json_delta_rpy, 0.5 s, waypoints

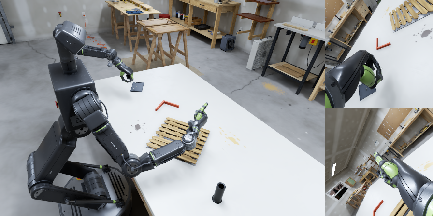R 585 -267 253, 25 96 11, 95 -26 15, 0, tips 68 94 79, 22 36 67, 6 32 58, -11 29 55, -27 36 68. L 402 291 172, 0 0 -100, -82 58 0, 0, tips 18 -40 106, 19 -52 108, 7 -44 69, -10 -41 61, -22 -40 56. Base. Camera -54 -1002 942, 41 70 -59, 88 -48 4

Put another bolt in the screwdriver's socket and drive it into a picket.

{"right": {"position": {"x": -0.8, "y": -1.5, "z": -12.0}, "rotation": {"roll": -0.1, "pitch": -0.3, "yaw": 0.1}, "thumb": {"thumb_x": -2.8, "thumb_y": 1.6, "thumb_z": 0.1}, "index": {"index_x": 0.5, "index_y": 1.4, "index_z": -4.1}, "middle": {"middle_x": -0.2, "middle_y": 4.2, "middle_z": -2.2}, "ring": {"ring_x": 0.0, "ring_y": 2.4, "ring_z": -2.3}, "little": {"little_x": -0.2, "little_y": 0.8, "little_z": -2.5}}, "left": {"position": {"x": -0.2, "y": 0.1, "z": 0.0}, "thumb": {"thumb_x": -0.2, "thumb_y": -1.9, "thumb_z": -1.0}, "index": {"index_x": -0.1, "index_y": 1.3, "index_z": -1.5}, "middle": {"middle_x": -0.1, "middle_y": 0.1, "middle_z": -1.1}, "ring": {"ring_x": -0.8, "ring_y": 0.0, "ring_z": -0.8}, "little": {"little_x": 0.1, "little_y": -0.1, "little_z": -1.2}}, "base": {"forward": 0.1, "left": 0.4, "turn_left": 0.0}}
